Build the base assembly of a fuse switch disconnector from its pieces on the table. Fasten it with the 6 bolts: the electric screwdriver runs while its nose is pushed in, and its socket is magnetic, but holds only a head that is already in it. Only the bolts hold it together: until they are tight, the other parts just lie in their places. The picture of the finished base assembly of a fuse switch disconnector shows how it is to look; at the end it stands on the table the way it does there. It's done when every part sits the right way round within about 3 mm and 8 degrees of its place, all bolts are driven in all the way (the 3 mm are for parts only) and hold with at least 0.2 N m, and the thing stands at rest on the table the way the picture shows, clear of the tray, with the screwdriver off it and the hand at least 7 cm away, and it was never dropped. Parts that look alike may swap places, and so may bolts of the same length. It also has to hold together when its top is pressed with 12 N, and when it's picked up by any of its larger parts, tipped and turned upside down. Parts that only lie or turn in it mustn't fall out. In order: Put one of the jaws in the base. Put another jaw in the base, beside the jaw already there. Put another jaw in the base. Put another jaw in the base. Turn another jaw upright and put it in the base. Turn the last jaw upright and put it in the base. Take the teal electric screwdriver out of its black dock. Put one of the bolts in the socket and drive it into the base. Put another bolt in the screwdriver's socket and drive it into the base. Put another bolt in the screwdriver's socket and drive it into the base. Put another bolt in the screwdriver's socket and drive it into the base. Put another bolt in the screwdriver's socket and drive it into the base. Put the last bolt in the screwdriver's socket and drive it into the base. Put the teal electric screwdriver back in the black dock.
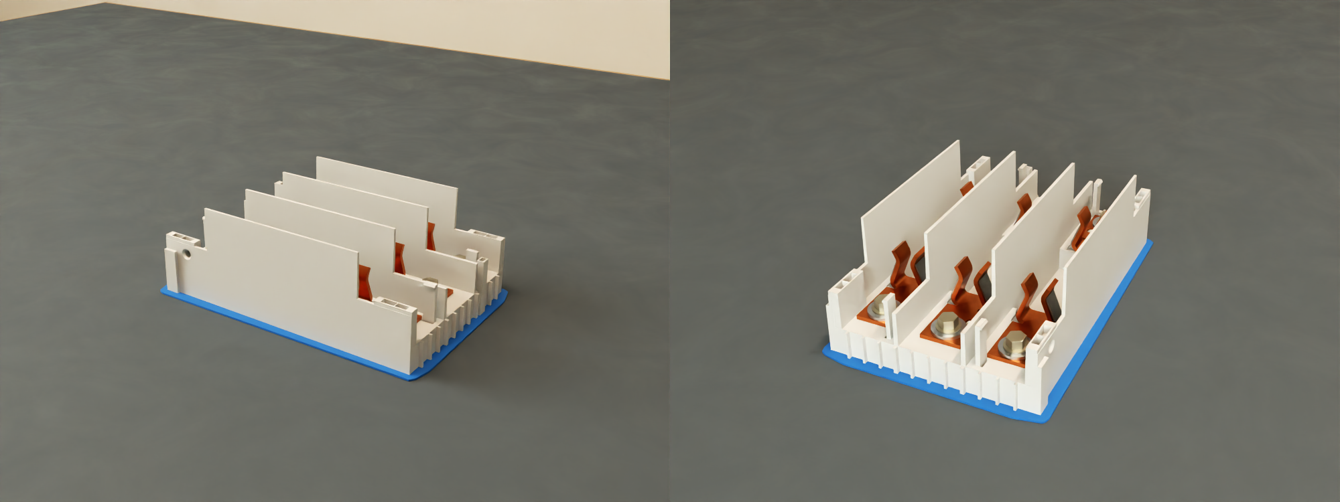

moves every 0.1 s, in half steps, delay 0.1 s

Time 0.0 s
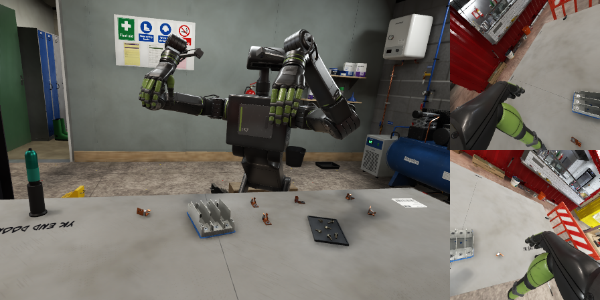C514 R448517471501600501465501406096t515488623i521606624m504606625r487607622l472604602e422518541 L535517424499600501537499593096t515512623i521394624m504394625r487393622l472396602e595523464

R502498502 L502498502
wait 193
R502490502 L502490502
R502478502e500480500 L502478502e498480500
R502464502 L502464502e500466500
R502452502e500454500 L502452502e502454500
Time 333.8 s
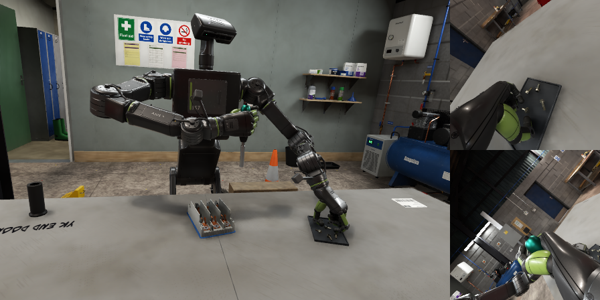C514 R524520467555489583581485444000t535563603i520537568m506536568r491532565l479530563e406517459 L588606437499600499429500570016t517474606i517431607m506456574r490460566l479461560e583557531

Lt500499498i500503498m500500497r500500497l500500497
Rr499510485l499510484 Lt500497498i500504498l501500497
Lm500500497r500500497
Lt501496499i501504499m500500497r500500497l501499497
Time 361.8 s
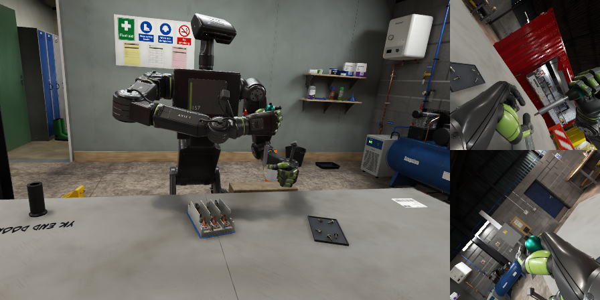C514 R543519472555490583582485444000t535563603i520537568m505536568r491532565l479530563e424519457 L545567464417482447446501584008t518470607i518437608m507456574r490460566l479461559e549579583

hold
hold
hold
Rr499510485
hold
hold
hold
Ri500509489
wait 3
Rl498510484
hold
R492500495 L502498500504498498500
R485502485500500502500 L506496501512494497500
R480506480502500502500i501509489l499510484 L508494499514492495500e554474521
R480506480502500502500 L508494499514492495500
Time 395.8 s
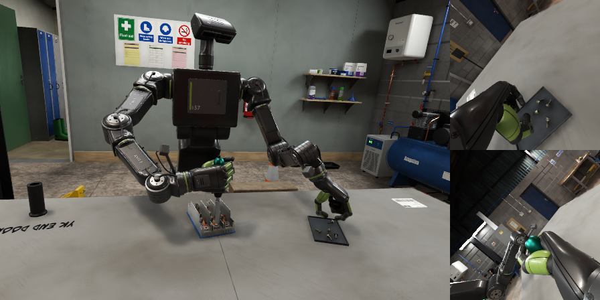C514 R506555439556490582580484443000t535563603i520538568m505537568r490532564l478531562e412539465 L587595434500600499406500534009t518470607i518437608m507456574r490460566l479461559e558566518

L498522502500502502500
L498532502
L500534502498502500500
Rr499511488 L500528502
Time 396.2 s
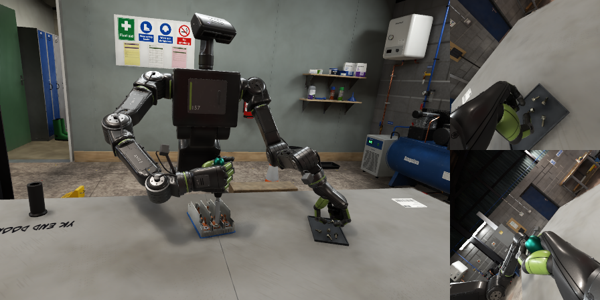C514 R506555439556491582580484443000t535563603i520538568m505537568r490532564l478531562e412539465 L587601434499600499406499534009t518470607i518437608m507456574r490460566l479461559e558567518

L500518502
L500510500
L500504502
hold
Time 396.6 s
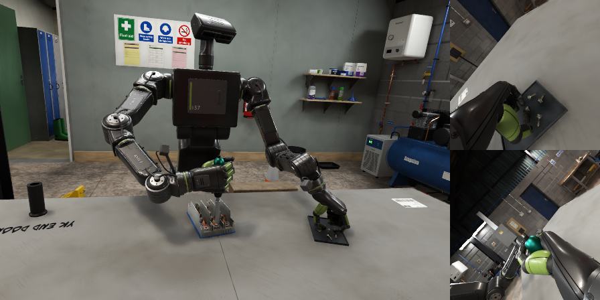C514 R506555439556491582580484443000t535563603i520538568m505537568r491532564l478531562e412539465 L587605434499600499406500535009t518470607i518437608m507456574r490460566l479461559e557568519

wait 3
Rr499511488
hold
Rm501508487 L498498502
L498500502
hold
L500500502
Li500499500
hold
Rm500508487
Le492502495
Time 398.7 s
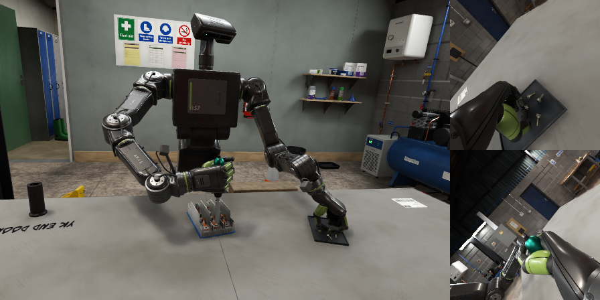C514 R506555439556490582580484443000t535563603i520538568m506537568r491532564l478531562e412540464 L587606434499600499406500535000t518462604i519443605m507456570r490460561l479460555e556569520

Rm500508487 Lt500498500i500502500m500500497r500500497l500500498
Lt500498500i500503500m500500497l500499498
Lt500502502i500499502m500500497r500499497l500499498
Lt500503502i500498502m500500499r499498500l500499500
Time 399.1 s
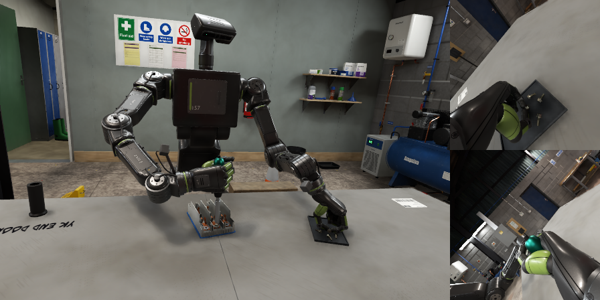C514 R506555439556491582580484443000t535563603i520538568m506537568r491532564l478531562e412540464 L587606434499600499406500535000t518461604i519444606m507456566r490460559l479460553e556569520

L500496500m500500502r500499501l500500501
Lt500500499i499500500m500500501r500500501
Lt500498499i500502499r500501500
L498498502t500497501i500503501m499500507r500501507l500501506
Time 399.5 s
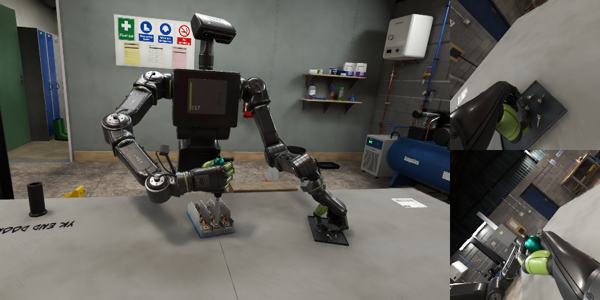C514 R506555439556490582580484443000t535563603i520538568m506537568r491532564l478531562e412540464 L587606434499600499406500535000t518463605i518443607m507456567r490459559l479460554e556569519

Lt500497501i501504501
Lt500497501i501504501
Lt500500499i500501499
Lt500498498i500502498m500500499r500500499l500500499
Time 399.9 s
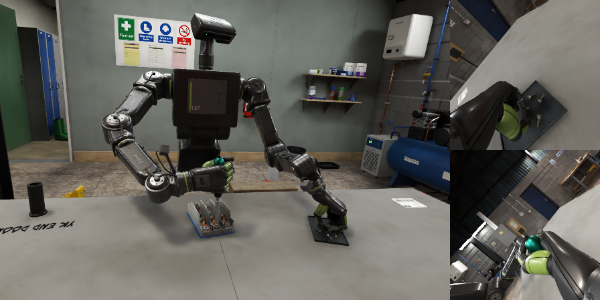C514 R506555439556491582580484443000t535563603i520538568m506537568r491532564l478531562e412540464 L587605434499600499406500535000t518461607i519446609m506456574r490460566l478461559e556569519

Rm499508486 Lt501495496i501504496m500500497r500500497l501500497
hold
Li501505497m500500497r500500497l501499497
Lm500500497r500500497
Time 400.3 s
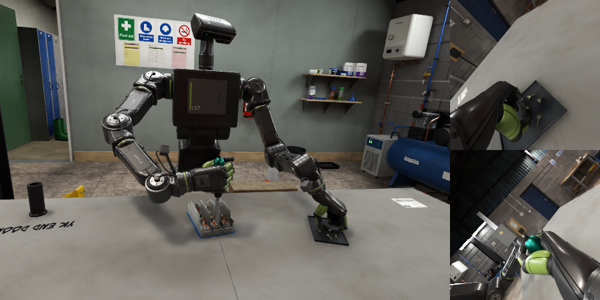C514 R506555439556490582580484443000t535563603i520538568m505537568r491532564l478531562e412540464 L587606434499600499406500535000t518460605i520446607m506456571r490460563l479460556e556569519

Lm500500497l500500498
Rm500508487 Lm500500497r500500497l500500498
Lm500500497l500500498
Lm501500497r500499497l500499498
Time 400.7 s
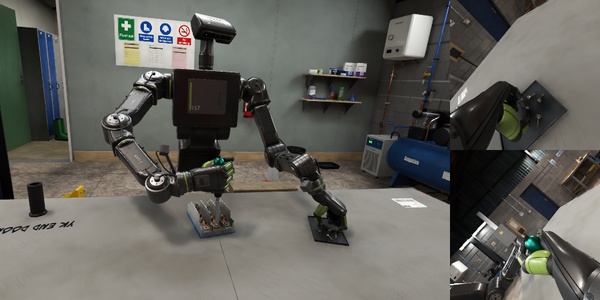C514 R506555439556490582580484443000t535563603i520538568m505537568r491532564l478531562e412540465 L587606434499600499406500535000t518460605i520446607m506456567r490460560l479460554e556569519

Rr499511487 Lm501500497l500499498
Rm501508487
Lm500499498r499499499l500499498
Lt501495499r499499499
hold
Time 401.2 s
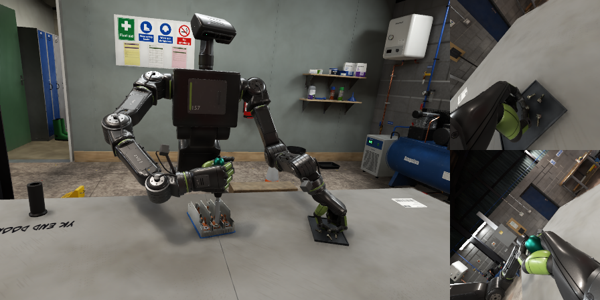C514 R506555439556490582580484443000t535563603i520538568m506537568r491532564l478531561e412540464 L587606434499600499406500535000t518460605i520446607m507456563r490459557l479458551e556569519

Lr500499499
Rr499511488
Lr500498499
hold
Rm500508487 L500496502
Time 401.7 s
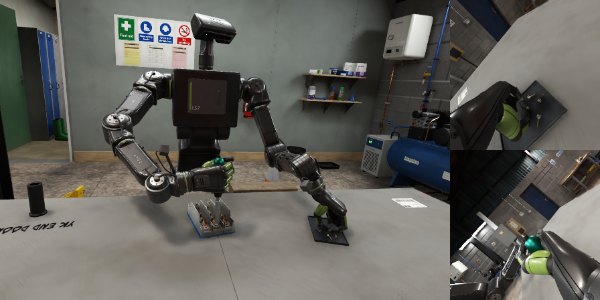C514 R506555439556490582580484443000t535563603i520538568m506537568r491532564l478531561e412540465 L587606434499600499406500535000t518460605i520446607m507455563r490458556l478458551e556569519

L500494502t501496498
L500488502
L500480502
Rl500511487 L500474502
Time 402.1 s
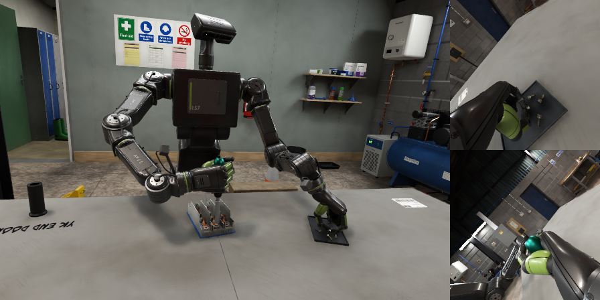C514 R506555439556490582580484443000t535563603i520538568m506537568r491532564l478531561e412540464 L587605434499600499406500535000t518460606i520446607m507455563r490457556l478458551e556569519

L500476502
L500482502
hold
Rl499510487
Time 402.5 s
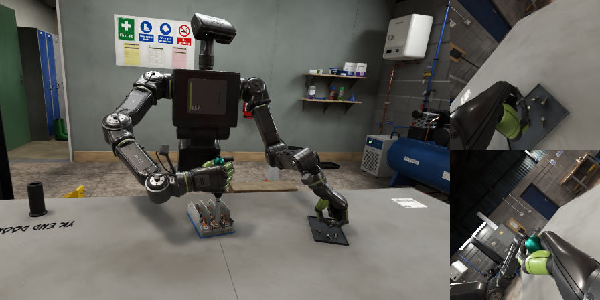C514 R506555439556490582580484443000t535563603i520538568m506537568r491532564l479531562e412540465 L587600434499600499406500535000t518460606i520446607m507455563r490457556l478458551e557568519

hold
hold
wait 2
Lt500495497i500506497
Rl499510487 L498492502t501490494i501511493m500500501r500501501l500501501
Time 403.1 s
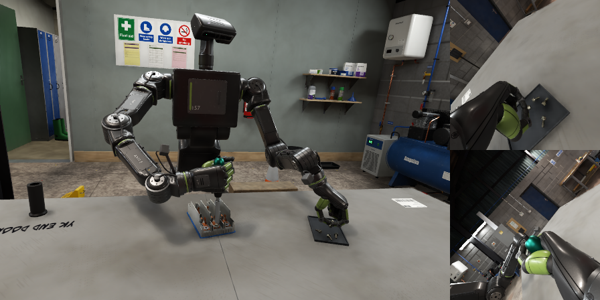C514 R506555439556490582580484443000t535563603i520538568m506537568r491532564l478531561e412540464 L587600434499600499406500535000t518460606i520446607m507455563r490457556l478458551e557568519

Rm499508487r499511489 L498484502t502483489i503516489
R500490502 L494476503498504504500t503482488i504517488l500500501
R498480502 L489470509493508509500i502517488m500500499
R498466504 L483470514490514521500r500499499l500499500
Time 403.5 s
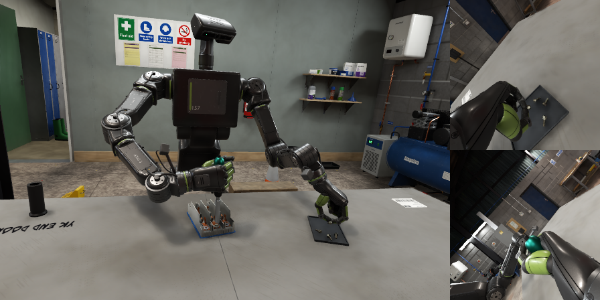C514 R506554439556490582581484443000t535563603i520538568m505537568r491532564l478530561e412539464 L586597434497600497407498537000t518460606i519446607m507455564r490458557l478459551e557568519

R499452506m500508487 L474472518485522531500
R509442511 L468476521480528538500
R520440518 L464478523480532542500
R533444531 L462480525480532544500
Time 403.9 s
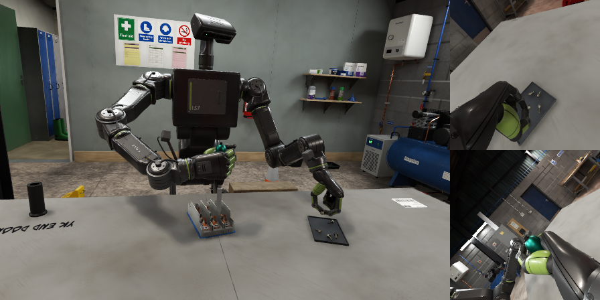C514 R508544440556491582581484443000t535563603i520538568m505537568r491532564l478530561e408535463 L579592437472595488417483553000t518460606i519446608m507455563r490457556l478458551e558571525

R544448542 L460480524478532546500
R556454551 L460482524478534546500
R565458554m501508487 L462482525478534546500
R567462556 L462484525478534546500
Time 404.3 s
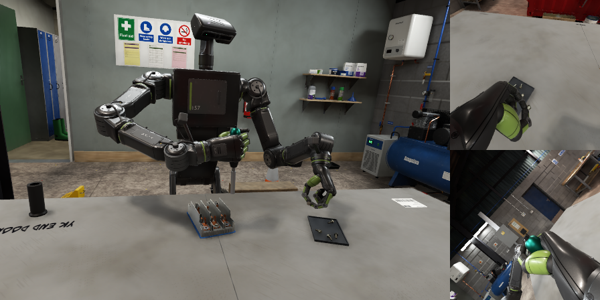C514 R518534449556491582581484443000t535563603i520538568m505537568r491532564l478530561e408532462 L569587442439578485442469575000t518460606i519446608m507455563r490457556l478458551e558574532

R563462558r498511488 L462486523478534546500
R563460558 L458486522478534546500
R563460556 L456484522478532546500
R557466553 L456484522478532546500
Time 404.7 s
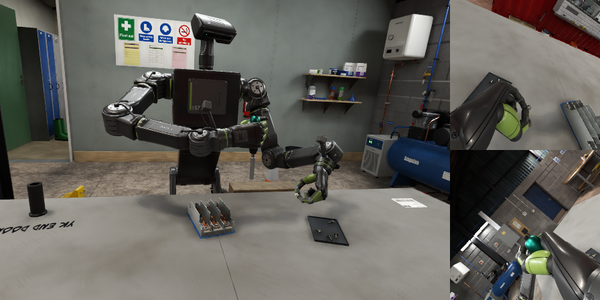C514 R533526461556491582581484443000t535563603i520538568m506537568r491532564l478530561e415531461 L560584447414551493474469592000t519460606i519446608m507455563r490457556l478458551e557576534

R550470551m500508487 L454484520478534546500e501498494
R537476537 L452486520478534546500
R526480524 L452486520480534546500e507492489
R511488513l500511487 L450482518480532542500e505492488
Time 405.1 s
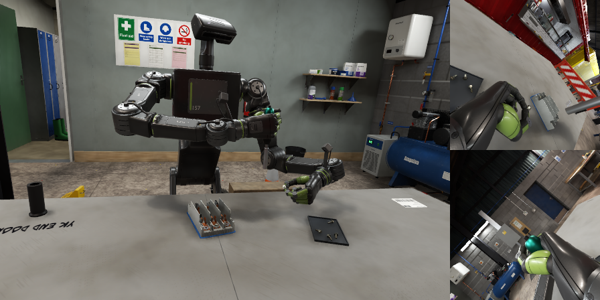C514 R543521470556491582581484443000t535563603i520538568m506537568r490532564l478530561e422530460 L550580452402518510507482598000t519460606i519446608m507455563r490457556l478458551e555576533

L452478518480528538500e503494488
Rr499511489 L454474518485522529500e500498496
Rl499510487 L458472516490514519500e500502504
L465470513495508512500
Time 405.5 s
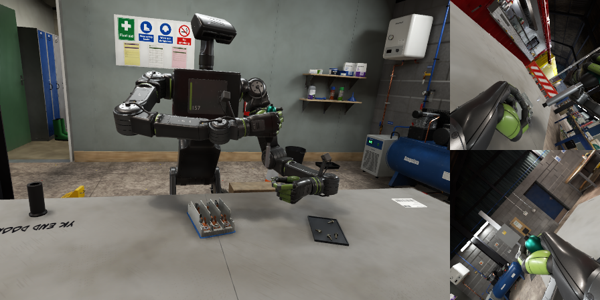C514 R544520471556490582581484443000t535563603i520538568m506537568r491532564l479531561e424530460 L539574456404495529529500596000t518460606i519447608m507455563r490457556l478458551e556575532

L471472509
L479478508
L487486507
L494492503
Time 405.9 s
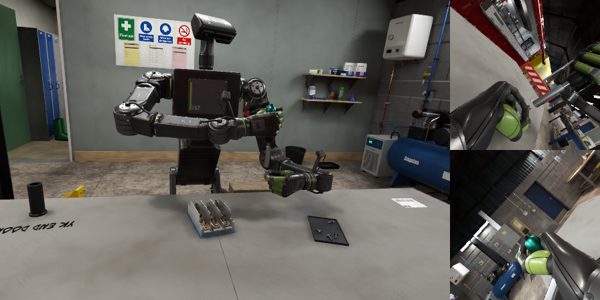C514 R544520471556491582581484443000t535563603i520538568m506537568r491532564l478530561e424530460 L534569458405493531531501595000t518460606i519447608m507455563r490457556l478458551e554577534

hold
Lt502482488
hold
Li504517487
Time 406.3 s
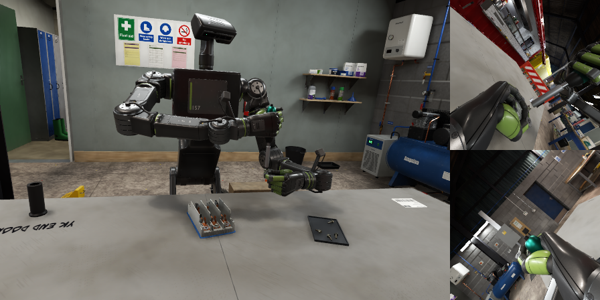C514 R544520471556491582581484443000t535563603i520538568m506537568r491532564l478530561e424530460 L534569458405493530530501595000t518460606i519446608m507455563r490457556l478458551e553577534

hold
hold
hold
R498496502l499511488
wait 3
Rm499508487
hold
hold
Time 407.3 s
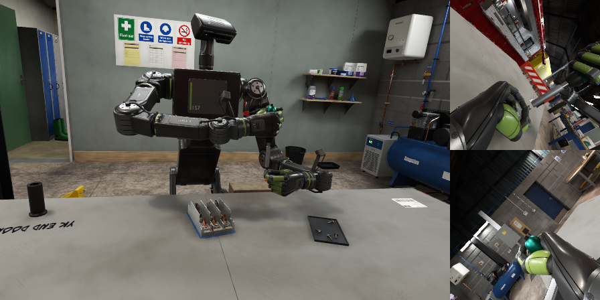C514 R544520471556491582581484443000t535563603i520538568m505537568r491532564l478531562e424530460 L534569458405493530530501595000t518460606i519446608m507455563r490457556l478458551e553577534

Rm500508487
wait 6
Rr499511489
Rm501508487
hold
hold
L498496502
Rl499510487 L498494500
Rm500508487 L498492500
L498492500
L498490502
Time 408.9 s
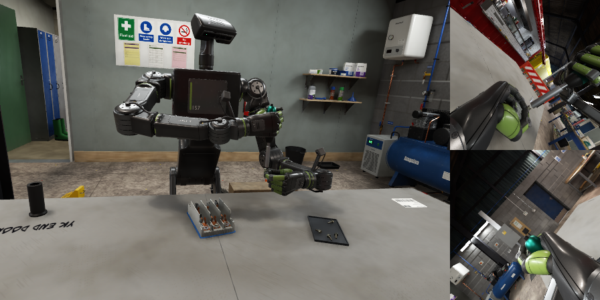C514 R544520471556491582581484443000t535563603i520538568m506537568r491532564l478531561e424530460 L534568457405493530530501595000t518460606i519446608m507455563r490457556l478458551e553577534

Rr499511488 L498490502
L498492502
hold
hold
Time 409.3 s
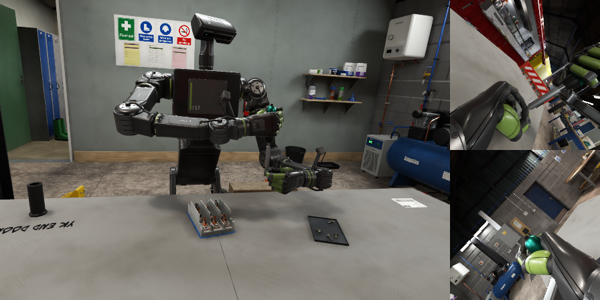C514 R544520471556491582581484443000t535563603i520538568m506537568r491532564l478530561e424530460 L534567457405493530530501595000t518460606i519446608m507455563r490457556l478458551e554577534

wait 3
L498496502
hold
L500494502
hold
Rr499511489
hold
hold
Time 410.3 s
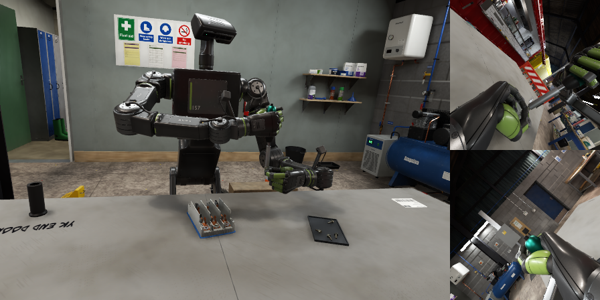C514 R544520471556491582581484443000t535563603i520538568m506537568r491532564l478530561e424529460 L535567457405493530530501595000t518460606i519446608m507455563r490457556l478458551e554577534

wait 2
Rm499508487
L500496500
hold
Rl500511488 L500496502500490500500e505504516
L498496504500476500500e504514545
R498498504m500508487 L498496504500468500500
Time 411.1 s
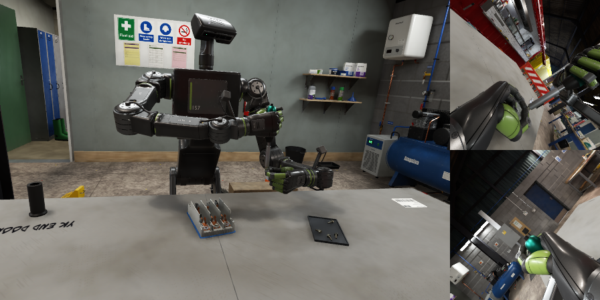C514 R544520471556491582581484443000t535563603i520538568m505537568r491532564l479531561e424529460 L535567457404493525525501597000t518459606i519446608m507455563r490457556l478458551e554578538

Ri502508487 L498496504500466500500
L498496504500466500500e477518554
L497498506500466500500e488514561
Rl499510487 L497498506500466500500e490510563
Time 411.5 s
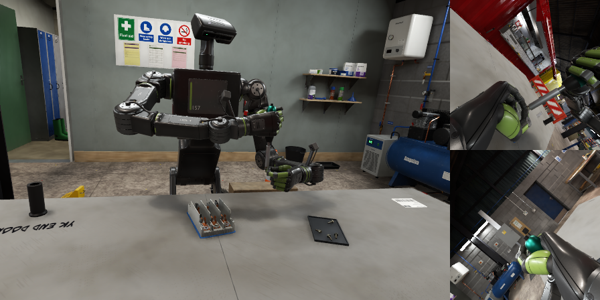C514 R544520472556491582581484443000t535563603i520538568m505537568r491532564l479531562e424529460 L535566457400493504504501600000t518460606i519446608m507455563r490457556l478458551e550581547

Rr498511489 L497498506500466500500e488506561
L498498504500466500500e487504559
Rm501508487 L496498504500466500500e487502557
Ri501508487 L496496504500466502500e487500555
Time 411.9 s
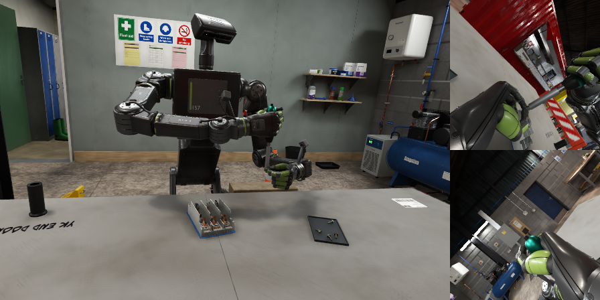C514 R544520471556491582581484443000t535563603i520538568m505537568r491532564l478531561e424529460 L535567457403493478478501598000t518460606i519446608m507455563r490457556l478458551e548583561

L496496504500466500500e487498551
L498498504500466500500e488496547
L496498504500466500500e488496543
L496498504500466500500e488494539
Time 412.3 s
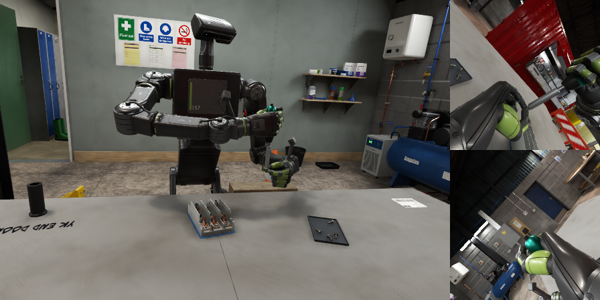C514 R544520471556491582581484443000t535563603i520538568m506537568r491532564l478531561e424529460 L535566456411493454454500589000t518460606i519446608m507455563r490457556l478458551e545582572

L496498502500466500500e489494535
Rm500508488r499511489 L496498502500466500500e479496528
L496496504498466500500e454502522
L496494504496476502500e463502513
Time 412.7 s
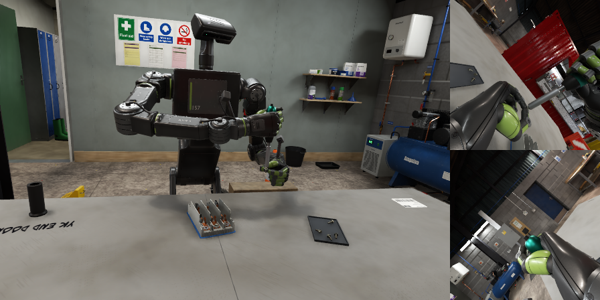C514 R544520471556491582581484443000t535563603i520538568m506537568r491532564l478531561e424529460 L536567456428493431431500572000t518459606i519446608m507455563r490457556l478458551e539581581

Ri501508487l499511488 L496496502493490505500
L496494500491498507500e560488503
L498494500491500507500
L502496500e579482497
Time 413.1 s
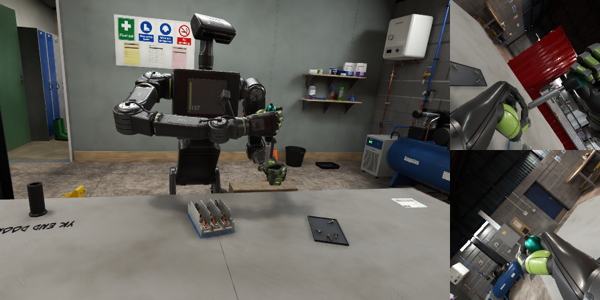C514 R544520471556491582581484443000t535563603i520538568m506537568r491532564l478531561e424529460 L535566456434488426425501567000t518459606i519446608m507455563r490457556l478458551e544580583

L502498502e514496499
Rm499508487l499509488 L498494502
hold
L498498502e500500500
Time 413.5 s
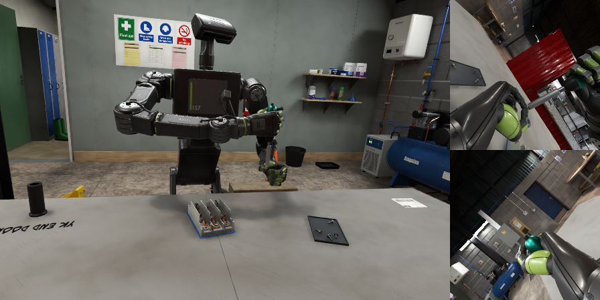C514 R545520472556491582581484443000t535563603i520538568m505537568r491532564l478531562e424529459 L536566456434485426425501567000t517459606i519446608m507455563r490457556l478458551e553578582

Rm500508487 L500500502e512496499
Ri500508487 L500500502e512496499
L498500502e504500500
Le498502500
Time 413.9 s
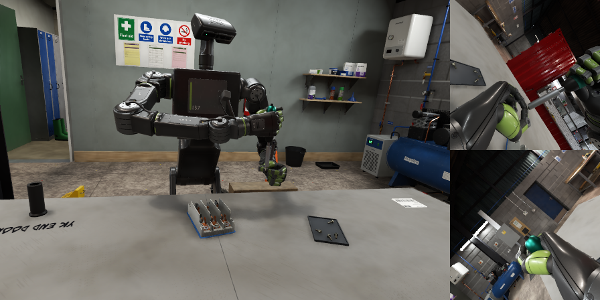C514 R545520471556491582581484443000t535563603i520538568m505537568r491532564l478531561e424529460 L536566456434485426425501567000t517459606i519446608m507455563r490457556l478458551e555577582

Le498500500
Ri501508487 Le498500500
Le498500500
Le498502500
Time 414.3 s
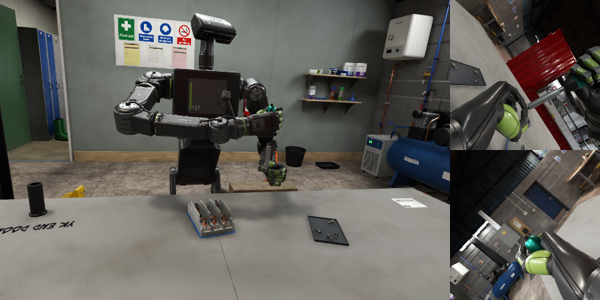C514 R544520471556491582581484443000t535564603i520538568m505537568r491532564l478531561e424529460 L536566456434485426425501567000t517459606i519446608m507455563r490457556l478458551e555577582

Le498502500
Le498500500
Lt504482488e498500500
Rm501508487l500510488 Le498500500
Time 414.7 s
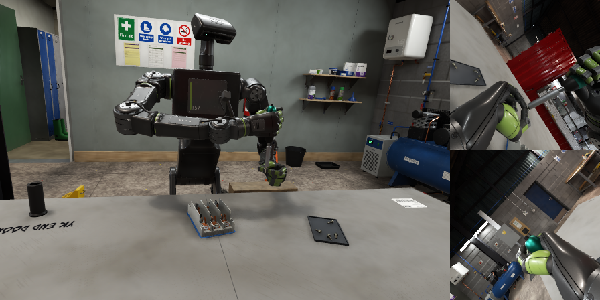C514 R544520471556491582581484443000t535564603i520538568m505537568r491532564l478531561e424529460 L536566456434485426425501567000t517459606i519446608m507455563r490457556l478458551e555577582

Ri502508487 Le498502500
Le498502500
Rl500509488 Le498500500
Le498500500
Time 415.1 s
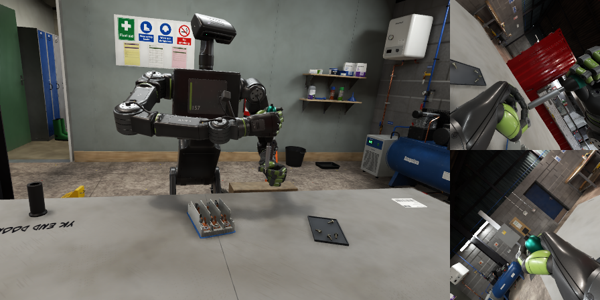C514 R544520471556491582581484443000t535563603i520538568m506537568r491532564l478531561e424529460 L536566456434485426425501567000t517459606i519446608m507455563r490457556l478458551e555577582

Rr499511488 Le498500500
Rm500508487 Le498502500
Le498500500
L498498502e506498499
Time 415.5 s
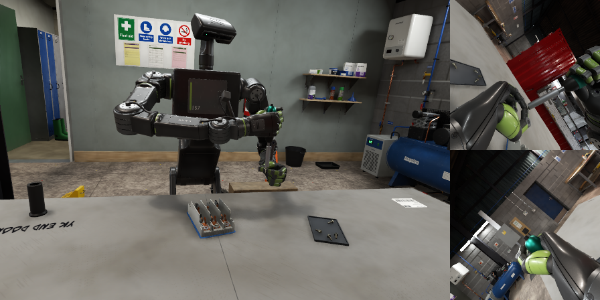C514 R544520471556491582581484443000t535563603i520538568m506537568r491532564l478531561e424529460 L536566456434485426425501567000t517459606i519446608m507455563r490457556l478458551e555577582

Ri501508487 L498500502e514496497
L498502502
hold
hold
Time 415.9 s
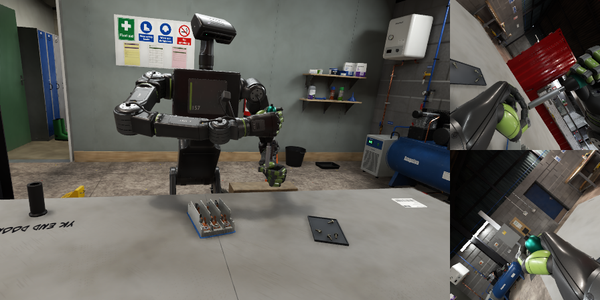C514 R544520471556491582581484443000t535563603i520538568m506537568r491532564l478531561e424530460 L536567456434485426425501567000t517459606i519446608m507455563r490457556l478458551e557577582

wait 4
Rm499508487 L498500502
hold
hold
L498498502
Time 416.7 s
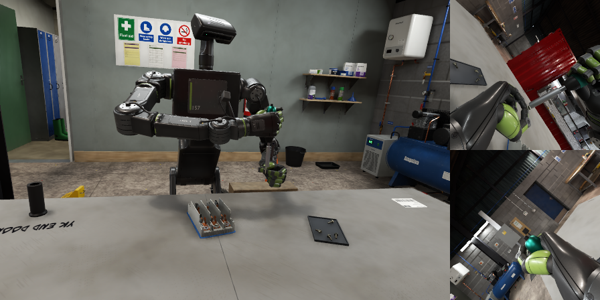C514 R544520471556491582581484443000t535563603i520538568m505537568r491532564l478531561e424530460 L536567456434485426425501567000t517459606i519446608m507455563r490457556l478458551e558576582

hold
Rm500508487
hold
Ri500508487r498511489 L498498502502500498500
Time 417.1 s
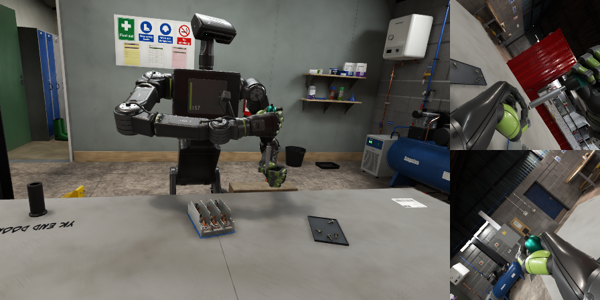C514 R544520471556491582581484443000t535563603i520538568m505537568r491532564l478531561e424530460 L536567456434485426425501567000t517459606i519446608m507455563r490457556l478458551e559576582

L498500502t505482488
L498500502502500496500
Ri501508487m501508487r499511489 L498502502505500494500
L498502504507500495500e411520504
